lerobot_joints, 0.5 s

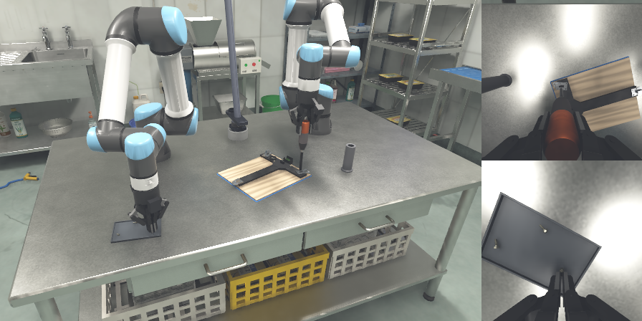R joints -23 21 117 138 90 -42, 585 -494 28, 0 0 -100, -33 94 0, 3. L joints 24 1 111 112 90 24, 439 107 207, 1 0 -100, 0 -100 0, 35. Camera 1451 -522 700, -82 31 -48, 35 94 0
{"right_j1.pos": -22.6, "right_j2.pos": 20.9, "right_j3.pos": 117.2, "right_j4.pos": 138.1, "right_j5.pos": 90.0, "right_j6.pos": -42.1, "right_grip.pos": 3, "left_j1.pos": 23.7, "left_j2.pos": 0.5, "left_j3.pos": 110.9, "left_j4.pos": 112.3, "left_j5.pos": 89.9, "left_j6.pos": 23.6, "left_grip.pos": 41}

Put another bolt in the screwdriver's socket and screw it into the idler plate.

{"right_j1.pos": -22.6, "right_j2.pos": 21.0, "right_j3.pos": 117.3, "right_j4.pos": 138.3, "right_j5.pos": 90.0, "right_j6.pos": -42.1, "right_grip.pos": 4, "left_j1.pos": 23.8, "left_j2.pos": 0.5, "left_j3.pos": 111.5, "left_j4.pos": 113.2, "left_j5.pos": 90.0, "left_j6.pos": 23.6, "left_grip.pos": 0}
